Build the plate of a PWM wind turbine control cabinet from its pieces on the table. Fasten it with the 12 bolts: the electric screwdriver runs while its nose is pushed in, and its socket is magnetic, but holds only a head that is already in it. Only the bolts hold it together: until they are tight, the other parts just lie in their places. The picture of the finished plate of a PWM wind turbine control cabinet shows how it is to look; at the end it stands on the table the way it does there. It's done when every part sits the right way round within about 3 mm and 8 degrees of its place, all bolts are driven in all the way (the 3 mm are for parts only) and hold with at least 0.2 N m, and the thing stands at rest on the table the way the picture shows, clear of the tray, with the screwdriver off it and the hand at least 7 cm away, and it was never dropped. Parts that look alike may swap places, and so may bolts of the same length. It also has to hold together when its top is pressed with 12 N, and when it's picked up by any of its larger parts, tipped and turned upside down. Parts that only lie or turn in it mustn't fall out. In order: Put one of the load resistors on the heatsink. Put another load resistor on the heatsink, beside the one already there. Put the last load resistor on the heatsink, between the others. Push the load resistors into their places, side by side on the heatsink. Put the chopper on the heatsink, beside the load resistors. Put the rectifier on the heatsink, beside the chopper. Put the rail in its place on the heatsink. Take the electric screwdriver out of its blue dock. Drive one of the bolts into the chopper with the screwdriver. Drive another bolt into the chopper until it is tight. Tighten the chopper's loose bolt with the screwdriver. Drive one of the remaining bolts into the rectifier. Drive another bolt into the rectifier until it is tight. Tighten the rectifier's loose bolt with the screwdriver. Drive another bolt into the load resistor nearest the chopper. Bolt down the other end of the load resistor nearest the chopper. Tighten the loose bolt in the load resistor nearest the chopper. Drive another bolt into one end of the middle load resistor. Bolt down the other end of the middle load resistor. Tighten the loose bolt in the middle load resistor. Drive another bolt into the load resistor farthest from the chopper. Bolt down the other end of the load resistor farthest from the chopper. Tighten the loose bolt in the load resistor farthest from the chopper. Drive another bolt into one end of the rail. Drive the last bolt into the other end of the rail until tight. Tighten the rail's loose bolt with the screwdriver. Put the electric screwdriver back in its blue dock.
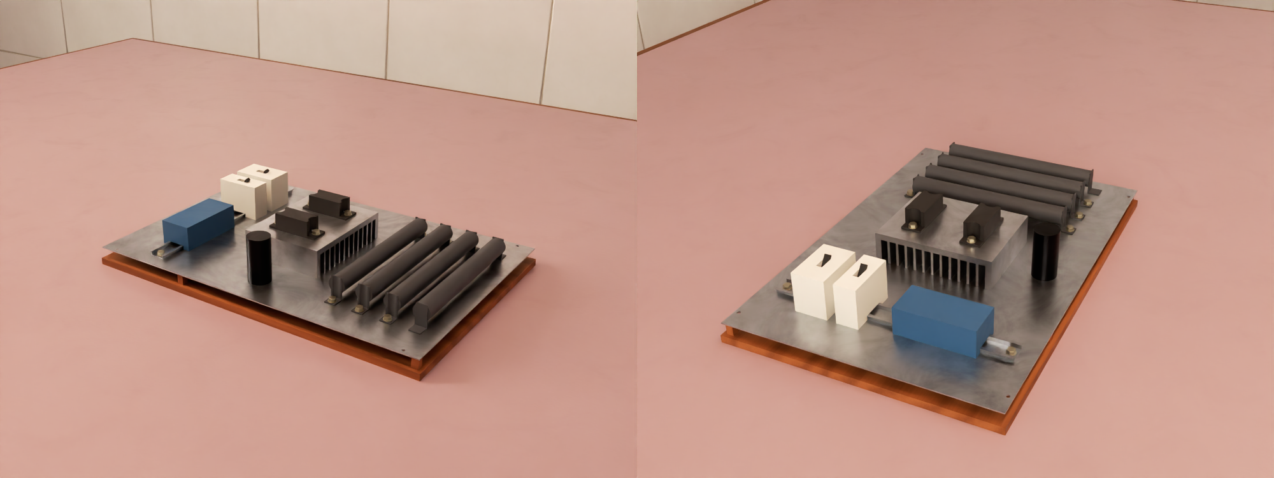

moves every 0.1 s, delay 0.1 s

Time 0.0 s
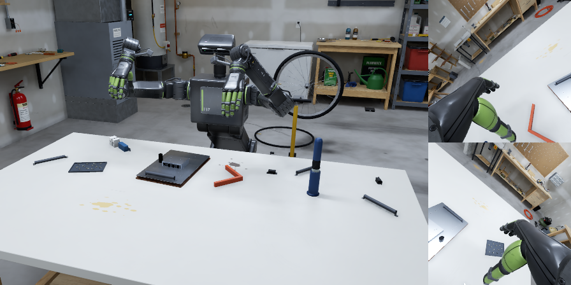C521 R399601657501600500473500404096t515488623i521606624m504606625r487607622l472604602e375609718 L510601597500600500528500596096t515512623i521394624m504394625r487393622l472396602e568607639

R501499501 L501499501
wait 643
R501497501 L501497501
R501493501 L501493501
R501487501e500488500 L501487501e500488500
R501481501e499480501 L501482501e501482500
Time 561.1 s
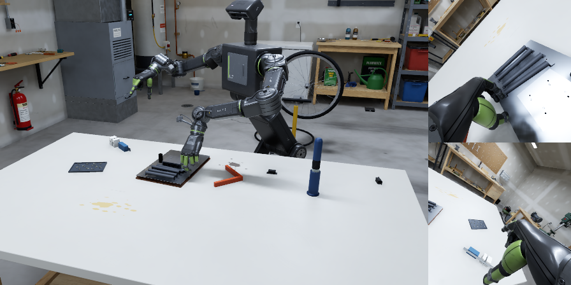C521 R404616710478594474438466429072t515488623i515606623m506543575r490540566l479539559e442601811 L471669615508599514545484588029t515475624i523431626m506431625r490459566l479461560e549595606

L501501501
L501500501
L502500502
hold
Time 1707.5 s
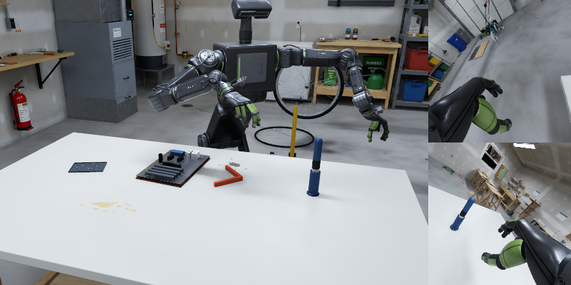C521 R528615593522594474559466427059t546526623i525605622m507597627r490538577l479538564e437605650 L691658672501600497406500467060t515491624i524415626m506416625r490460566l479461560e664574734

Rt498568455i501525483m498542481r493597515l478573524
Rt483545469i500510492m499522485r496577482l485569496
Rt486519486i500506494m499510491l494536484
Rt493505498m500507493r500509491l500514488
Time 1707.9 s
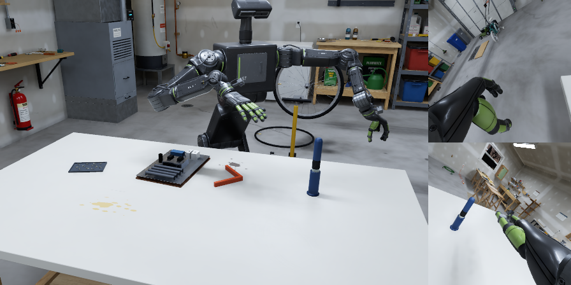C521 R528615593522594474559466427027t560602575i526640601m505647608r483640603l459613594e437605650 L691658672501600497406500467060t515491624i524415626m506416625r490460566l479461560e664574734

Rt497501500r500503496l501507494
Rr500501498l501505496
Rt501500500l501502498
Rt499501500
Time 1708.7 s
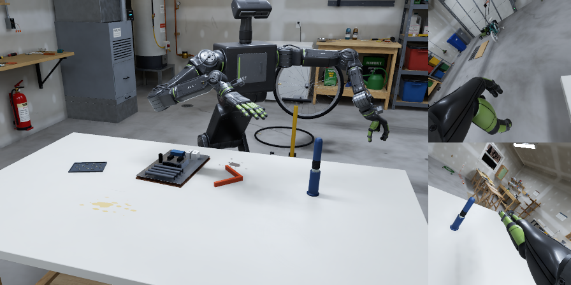C521 R528615593522594474559466427030t557603574i526644597m505653602r483645597l460623585e437605650 L691658672501600497406500467060t515491624i524415626m506416625r490460566l479461560e664574734

Rt499500500
hold
hold
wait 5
R502499501498499501500 L497493500500501500500
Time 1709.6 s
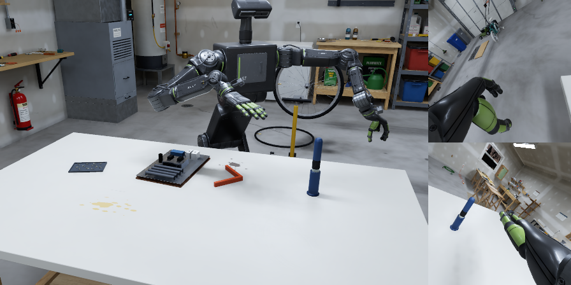C521 R528615593522594474559466427029t555604574i526644597m505653602r483645597l460623585e437605650 L691658672501600497406500467060t515491624i524415626m506416625r490460566l479461560e664574734

R507498501496497504500 L494482498500504499500
R512498501493495506500 L490475495499508498500
R516499500491494508500 L484475493498512497500
R520500501489493510500 L480477491498516497500
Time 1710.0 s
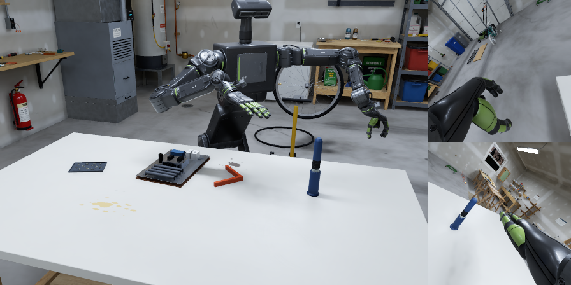C521 R531615592518593469563465431029t555604574i526644597m505653602r483645597l460623585e440606648 L688652671502600496404501473060t515491624i524415626m506416625r490460566l479461560e665572736

R522499501488492511500 L480480489498518497500
R523500500488492511500 L480483489498518496500
R524501500488492510500 L479485489498518496500e500493504
R526503500488492510500 L480487489498518497500
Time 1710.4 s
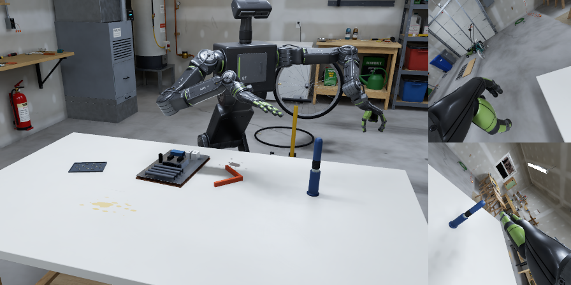C521 R540615592508589455576465445029t555604574i526644597m505653602r483645597l460623585e449608643 L680643666506600492400506498060t515491624i524415626m506416625r490460566l479461560e665570740

R527505499488492511500 L481487490498518497500
R529507500488492511500 L481486490498518496500
R531508499488492511500 L481486490498518496500
R532510499488492510500 L481487490498518497500
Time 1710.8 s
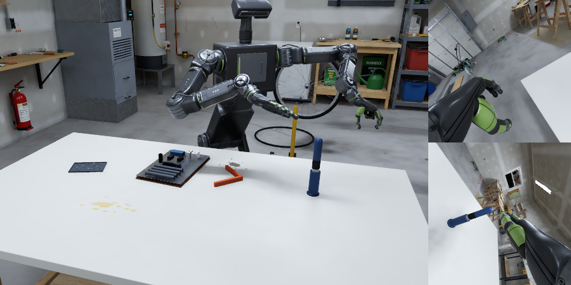C521 R551617590501580440587470461029t555604574i526644597m505653602r483645597l460623585e460610639 L672638661509599488404512525060t515491624i524415626m506416625r490460566l479461560e665568743

R534512499488491510500 L481487490498518497500
R534514500488491511500 L481486490498518496500
R532515500488492511500 L481487490498518496500
R530515500488492510500 L481487491498518496500e500495505
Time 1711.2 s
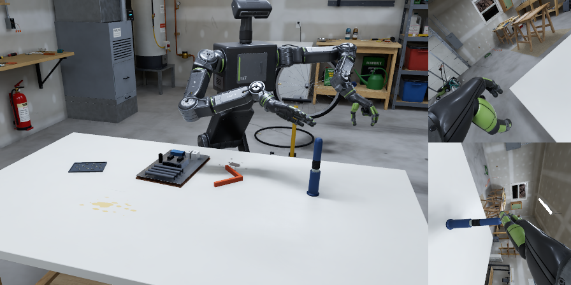C521 R566622589497568426595480477029t555604574i526644597m505653602r483645597l460623585e472612637 L664632656510598482415518550060t515491624i524415626m506416625r490460566l479461560e665567746

R529516500488491510500 L481486491498518497500
R526516500488491510500 L481485490498518497500
R523517500488492510500 L480486490498518496500
R521516499488492510500 L480487490498518496500
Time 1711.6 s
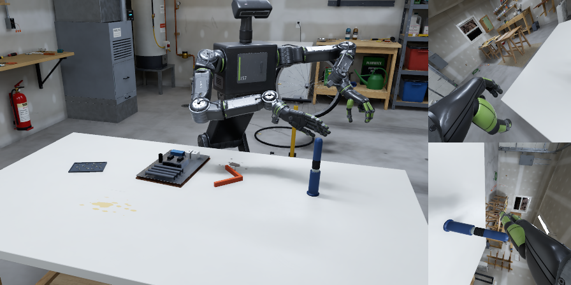C521 R580629588497553415599493492029t555604574i526644597m505653602r483645597l460623585e483613637 L656627651510597477433523570060t515491624i524415626m506416625r490460566l479461560e665566748

R518517499488492511500 L480487490498518497500
R515517497489492510500 L480487490498518497500
R512517494490492509500 L479486490498518496500
R506516490492494507500 L479486490498517497500
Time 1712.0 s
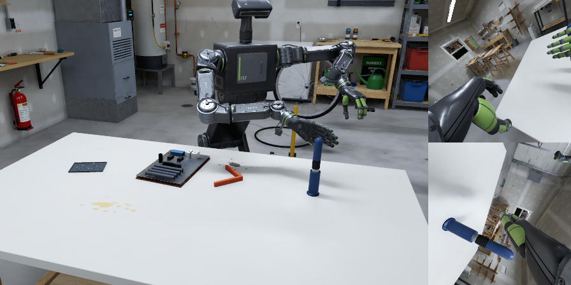C521 R588636587500536407600509504029t555604574i526644597m505653602r483645597l460623585e490614637 L648622646508596472456529585060t515491624i524415626m506416625r490460566l479461560e665565749

R501514487495496505500e503497498 L481487490498516497500e499492496
R497509488497498503500 L484488491498514497500
R497502494 L486489493498512498500
L490492496499508499500
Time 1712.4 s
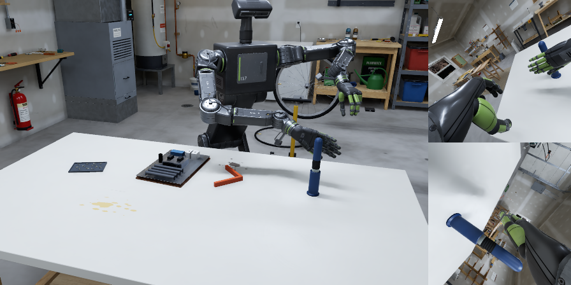C521 R590642582503528404598518509029t555604574i526644597m505653602r483645597l460623585e492614637 L640616641506594468479533592060t515491624i524415626m506416625r490460566l479461560e665562748

hold
hold
hold
hold
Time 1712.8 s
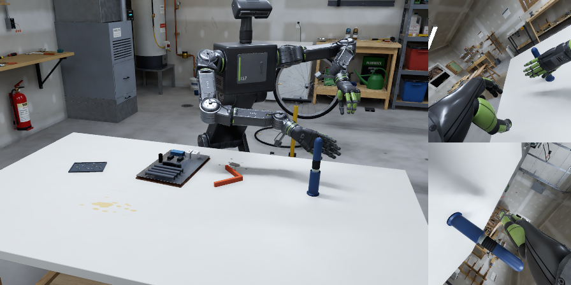C521 R590642581504528404598518509029t555604574i526644597m505653602r483645597l460623585e492614637 L638615640504594466486534593060t515491624i524415626m506416625r490460566l479461560e665561747

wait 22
R498499499
R495499492
R491499483
R489499480
R490499482
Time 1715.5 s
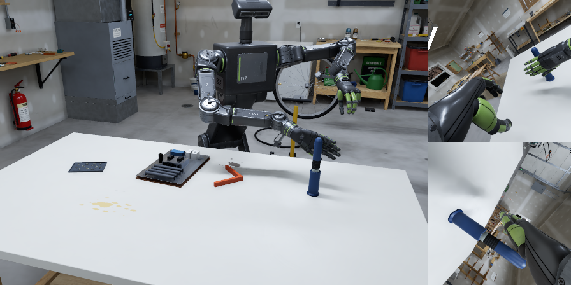C521 R589642578503528404598518509029t555604574i526644597m505653602r483645597l460623585e491613636 L638615640504594466486534593060t515491624i524415626m506416625r490460566l479461560e665561747

R491498485
R493498488
R494498490
R494499491
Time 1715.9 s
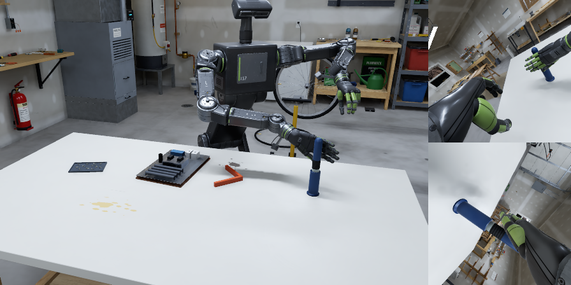C521 R585642571503528404598518509029t555604574i526644597m505653602r483645597l460623585e489611635 L638615640504594466486534593060t515491624i524415626m506416625r490460566l479461560e665561747

R493499491
R494499492
R496499495
hold
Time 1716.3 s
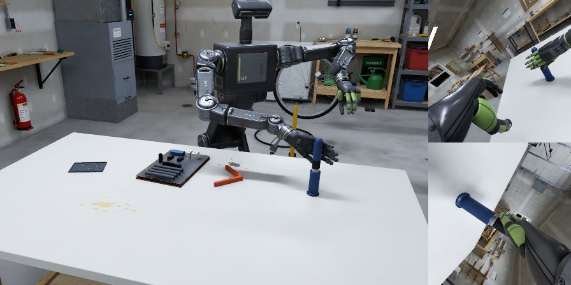C521 R583642567504528404598518509029t555604574i526644597m505653602r483645597l460623585e488610635 L638615640504594466486534593060t515491624i524415626m506416625r490460566l479461560e665561747

hold
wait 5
Rt501500500i500496504m500499501
Rt503498501i499480514m500488510r500495505l500499501
Rt506495503i498456515m500463518r502476515l502489509
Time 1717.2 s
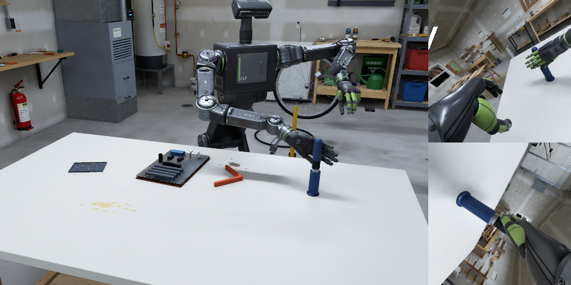C521 R583642566504528404598518509027t556604574i526640600m505652603r483645597l460623585e488610635 L638615640504594466486534593060t515491624i524415626m506416625r490460566l479461560e665561747

Rt506495503i497450503m500448510r503452515l505469514
Rt507494504i498461493m500451497r503446503l507455507
Rt503496503m500470493l505463496
Rt503496503i500490497m500487496r501485495l503478492
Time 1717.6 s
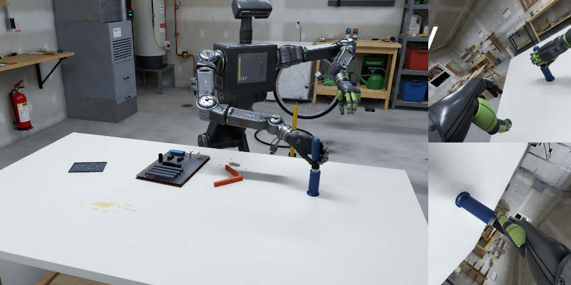C521 R584642566504528404598517509000t562598578i523587607m505592614r486589611l467582597e488610635 L638615640504594466486534593060t515491624i524415626m506416625r490460566l479461560e665561747

Rt503497502i500492498m500495498r501493497l501490495
Ri500492497l501494497
Rt503497502r500498498
Rt502497503i500493497
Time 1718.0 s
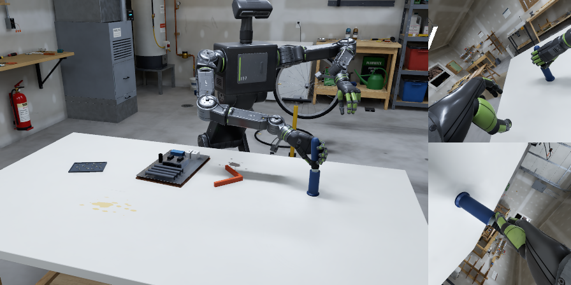C521 R584642566504528404598517509000t564597578i523582606m505584611r487578606l469567590e489610635 L638615640504594466486534593060t515491624i524415626m506416625r490460566l479461560e665561747

hold
Ri500495498m500492497r500492496l500498499
R499499499t501499502i500493495m500494495r500494495l501496497
R502499498m500494496r500495496
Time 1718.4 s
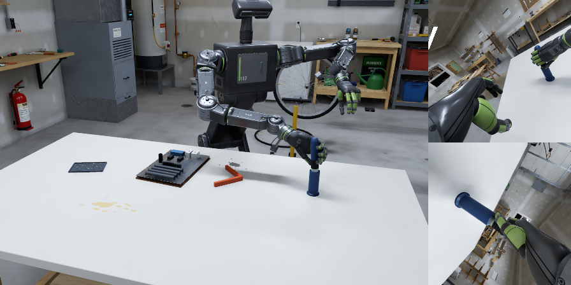C521 R584642566504528404598517509000t564597579i523581605m505579609r487574603l469565588e489610635 L638615640504594466486534593060t515491624i524415626m506416625r490460566l479461560e665561747

R502500498t500499501i500493495m500495497r501496498l500497498
R500499499i499493496m500495497r501495497l500497498
R500499500i499493496m500494497r500495497l500497498
R501499499i499493496m500494496r500495497l501497498
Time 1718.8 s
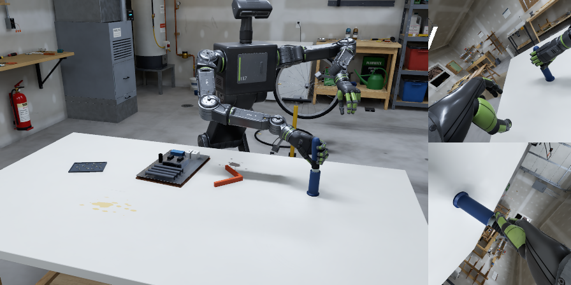C521 R585642566503528404598518509000t564597578i523576603m505573604r488568599l469561586e491610635 L638615640504594466486534593060t515491624i524415626m506416625r490460566l479461560e665561747

R502498499i500493496m500494496r500495496l501497498
R503498499i500494496m500495496r500495496l501497498
R503498499l500498498
R503498500i500496497m500497497r500498498 L499499500
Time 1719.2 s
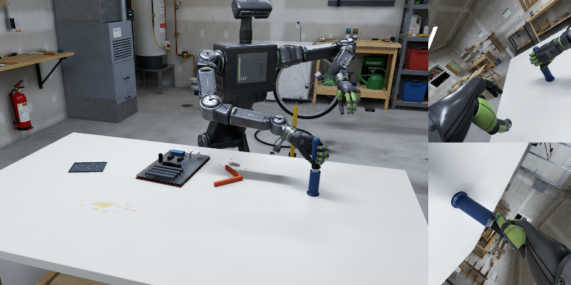C521 R587642565503528404598518509000t564597578i523568600m505566599r487562594l470557583e492610635 L638615640504594466486534593060t515491624i524415626m506416625r490460566l479461560e665561747

R503498500m500497497r500498498l500499499
R503498499i500497498m500497497r500498498l500499499
R503498499i499497498m500497497r500498498
R502498499500500499500i499497498m500497497r500498498l500499499
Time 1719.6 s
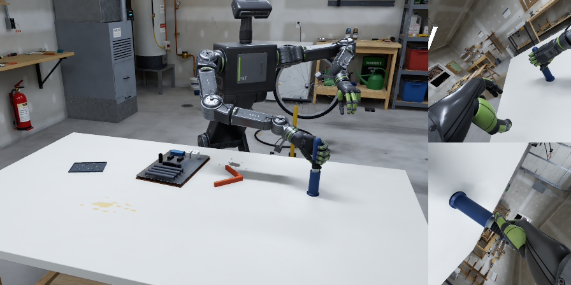C521 R588642565504528404598518509000t565596578i523565599m505562595r487559592l470556582e494609635 L638615640504594466486534593060t515491624i524415626m506416625r490460566l479461560e665561747

R502498499i500497498m500497497r500498498
R502498498i500497498m500498497r500498498l500499499
R502497498i500497497m500498497r501498498
R503497498i500497497m500498497r501498498l500499499
